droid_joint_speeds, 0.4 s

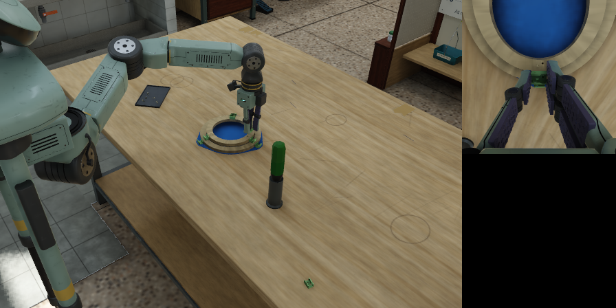R joints -41 106 99 80 73 85 -142, 819 20 68, 0 1 -100, 96 27 0, 19. Torso joints 582. Base. Camera 8 -901 927, 49 61 -62, 78 -62 0

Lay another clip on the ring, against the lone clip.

[-0.02, -0.01, 0.01, 0.02, 0.01, -0.02, 0.01, 0.90, 0.000, 0.000, 0.000, 0.000]
